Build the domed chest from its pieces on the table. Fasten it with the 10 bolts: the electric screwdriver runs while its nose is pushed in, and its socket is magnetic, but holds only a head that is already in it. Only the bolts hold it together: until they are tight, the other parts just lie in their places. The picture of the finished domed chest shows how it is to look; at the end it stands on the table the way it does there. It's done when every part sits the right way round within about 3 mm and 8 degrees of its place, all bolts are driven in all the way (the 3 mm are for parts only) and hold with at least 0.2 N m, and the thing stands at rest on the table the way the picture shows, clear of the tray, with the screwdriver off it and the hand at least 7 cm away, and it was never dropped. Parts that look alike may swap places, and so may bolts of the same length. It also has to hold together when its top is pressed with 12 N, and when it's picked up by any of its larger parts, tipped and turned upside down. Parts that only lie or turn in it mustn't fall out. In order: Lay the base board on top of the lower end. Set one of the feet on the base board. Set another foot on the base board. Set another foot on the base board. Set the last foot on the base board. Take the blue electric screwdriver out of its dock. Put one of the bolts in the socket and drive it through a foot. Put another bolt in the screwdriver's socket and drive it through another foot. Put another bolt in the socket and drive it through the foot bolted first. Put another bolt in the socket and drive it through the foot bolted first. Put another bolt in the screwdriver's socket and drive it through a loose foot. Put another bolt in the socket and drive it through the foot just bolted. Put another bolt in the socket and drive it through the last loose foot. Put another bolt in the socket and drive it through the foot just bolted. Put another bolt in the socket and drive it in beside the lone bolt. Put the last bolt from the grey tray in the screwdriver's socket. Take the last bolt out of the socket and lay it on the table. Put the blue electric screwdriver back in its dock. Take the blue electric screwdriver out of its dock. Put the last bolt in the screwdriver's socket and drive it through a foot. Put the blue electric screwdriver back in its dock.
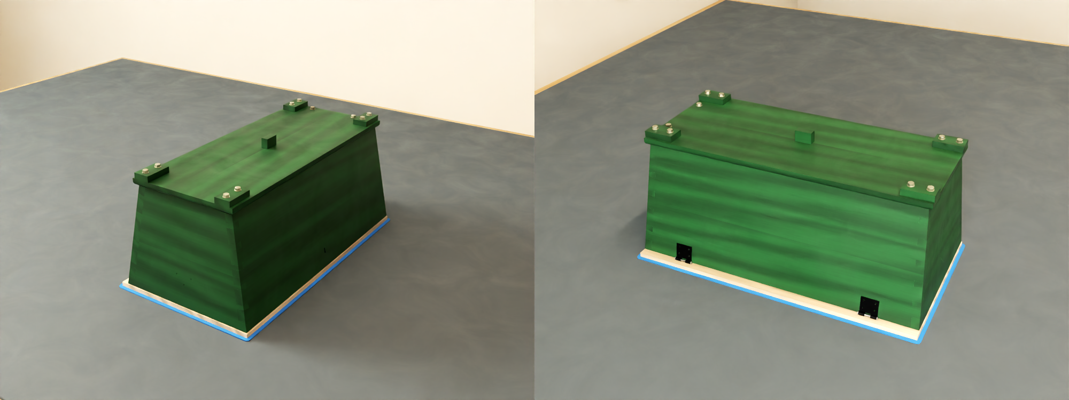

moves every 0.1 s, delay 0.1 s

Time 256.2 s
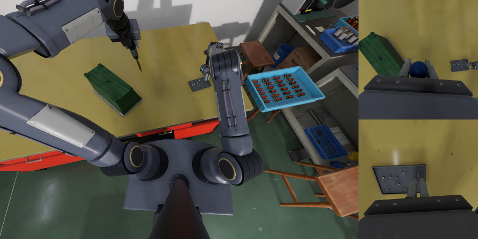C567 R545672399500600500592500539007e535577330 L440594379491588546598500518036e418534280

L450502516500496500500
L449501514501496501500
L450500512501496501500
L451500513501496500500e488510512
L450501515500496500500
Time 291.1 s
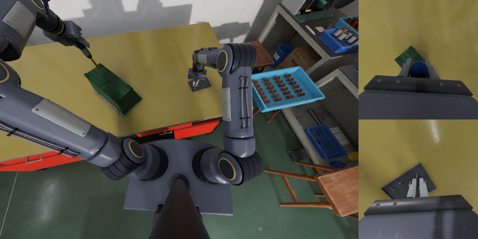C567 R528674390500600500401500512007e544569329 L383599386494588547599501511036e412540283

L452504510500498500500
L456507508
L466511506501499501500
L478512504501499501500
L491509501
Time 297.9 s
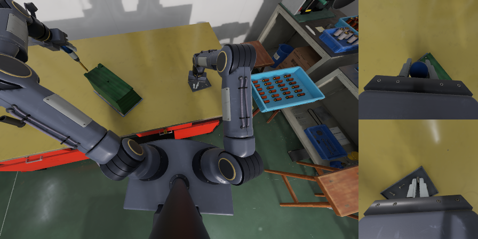C567 R525677386500600500401500514007e540569326 L356608390493588547599501513036e398552294

L501499499
L502499499
L502500499
hold
L501499499
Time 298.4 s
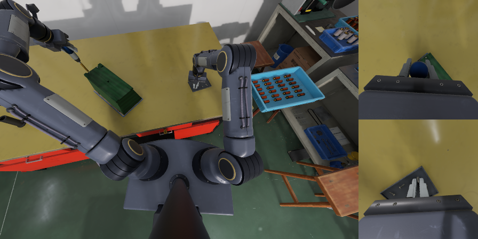C567 R525677386500600500401500514007e541569326 L357609391493588547599501513036e398553294

hold
L501499499
hold
L501499499
hold
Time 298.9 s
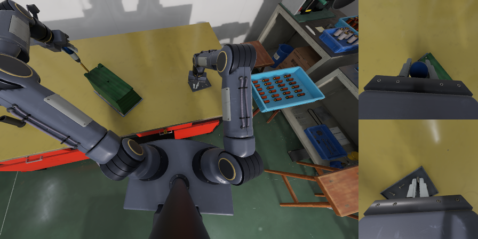C567 R525677386500600500401500514007e541569326 L356610391493588547599501513036e397553294

hold
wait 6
L501500499
L501503499
L501505499
L502506498
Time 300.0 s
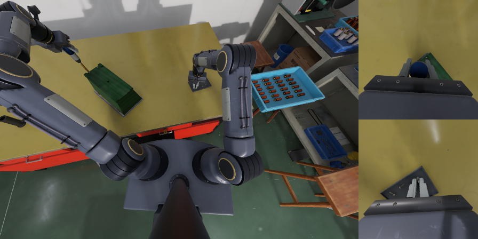C567 R525677386500600500401500514007e541569326 L356611391493588547599501513036e397553294

L501507499
L501505499
hold
hold
hold
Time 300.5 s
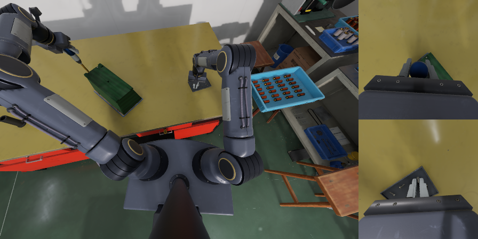C567 R528678388500600500401500513007e544570329 L360612392492588547599501514036e401554296

hold
hold
L501505499
L501506499
hold
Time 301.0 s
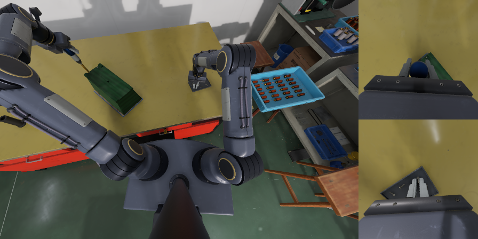C567 R528677388500600500401500513007e544570329 L360612392492588547599501514036e401554296

hold
L501506499
hold
hold
hold
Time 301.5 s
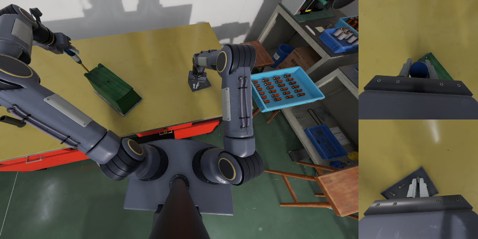C567 R528677388500600500401500513007e544570329 L360613392492588547599501514036e401554296

L501506499
hold
hold
R500500500500500500493 L501506499
hold
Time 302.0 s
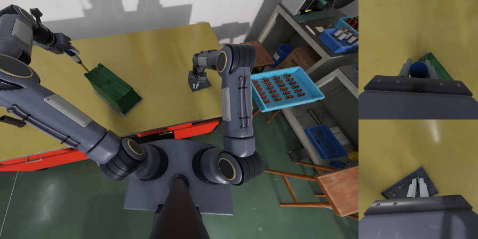C567 R528677388500600500401500513007e544570329 L360613392492588547599501514036e401554296

hold
L501507500
R501500499
R501496498
R501489498500501501500 L501506499
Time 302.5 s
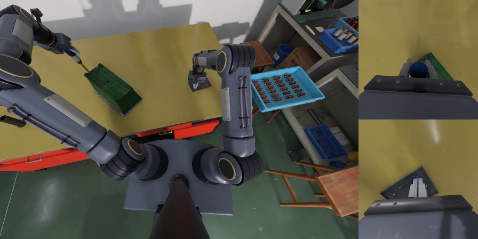C567 R528678389500600500401500513002e544570330 L360613392492588547599501514036e401554296

R500477495500506505500
R499467490499511511500 L501506499
R500462483497518518500
R500463478495525525500
R501465475492529529500 L501507499
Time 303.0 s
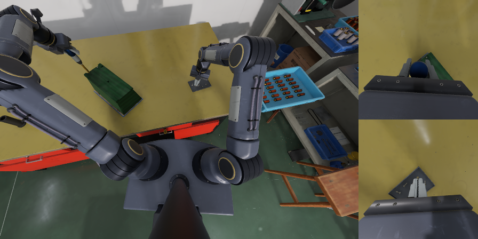C567 R528665384485599499405485529002e553560324 L360613392492588547599501514036e401554296

R501468475489528530500
R502468474486528531500
R501468475483526532500
R501468475480523532500
R502468475477521532500
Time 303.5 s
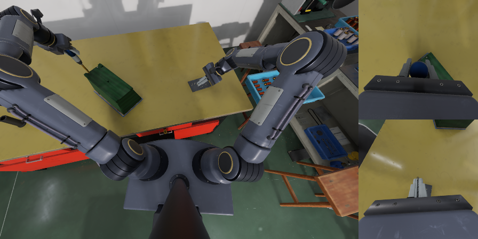C567 R528647371435576501452457577002e579552311 L359614392492588547599502514036e401554296

R502468475476517532500 L501507499
R502469475474514531500
R498472478475511529500
R493478482480508524500
R490486488486505516500
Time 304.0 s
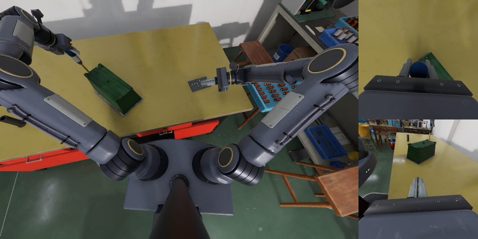C567 R529630358405530502498486599002e594555305 L359614392491588547599502514036e400554296

R491492493492502508500
R494497497497500503500
R497499499
hold
L501507499
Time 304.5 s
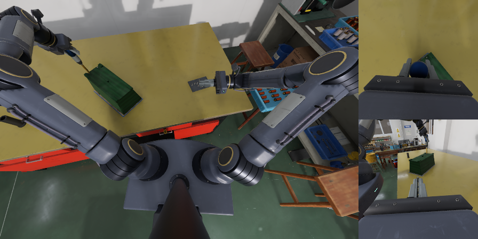C567 R525626355401515504504500600002e596557305 L359614392492588547599502514036e401554296

hold
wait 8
L501505499
L501499499
L503489498
L508476497
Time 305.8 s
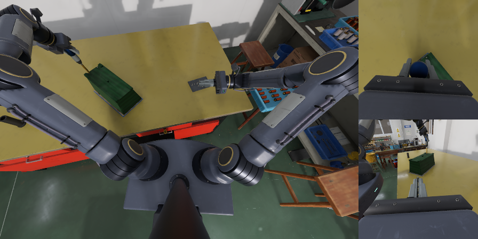C567 R525627355401515503504500600002e596557305 L359613392492588547599502514036e401554296

L518463495500501499500
L531467492
L542476490500501500500
L548485489500502500500
L551489488
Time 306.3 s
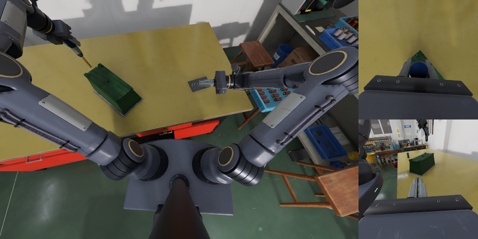C567 R525626355401515503504500600002e596557305 L375599389493588548599501513036e407546290

L551492488500501499500
L553493487500502499500
L550495487
L550494488500502500500
L550494488500502500500
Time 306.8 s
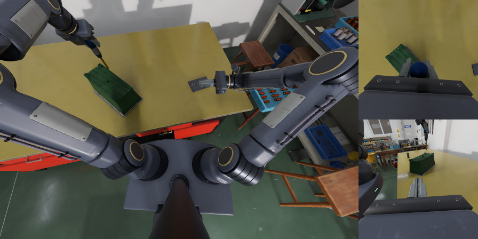C567 R525626355401515503504500600002e596557305 L403596383495588548600500510036e416536280

L551494487500502500500
L552494487
L552494487499502499500
L553494486
L551494486500502500500
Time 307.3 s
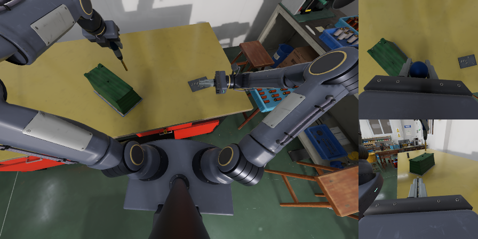C567 R525626355401515503504500600002e596557305 L431593378497588548600500506036e421533273

L551493486
L552493487500502500500
L550494488
L552494488500502500500
L551495488500502500500
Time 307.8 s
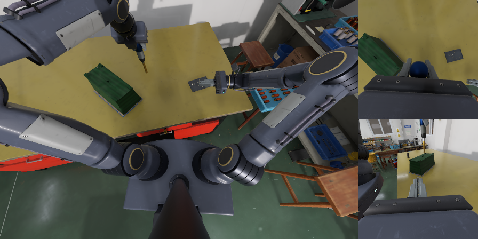C567 R525627355401515503504500600002e596557305 L460590371498588548600500504036e424532274

L552495488500502499500
L551494487500502499500
L550493487
L551493487500502500500
L551494487500502500500
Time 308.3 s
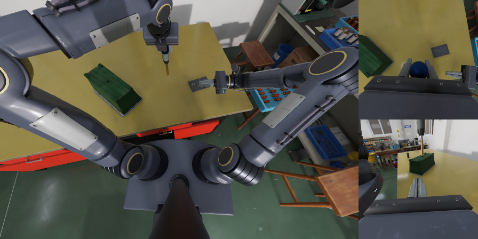C567 R525626355401515503504500600002e596557305 L488588366500588548600500501036e430532283

L551494488e524505524
L550494489500502500500
L548495489
L545497489501502499500
L536501491
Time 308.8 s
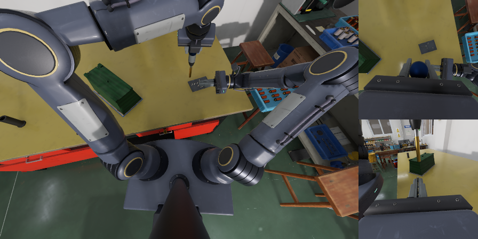C567 R525626355401515503504500600002e595556304 L516585360501588548600500497036e444534294

L523503494
L512504496
L505503497
hold
L499499499
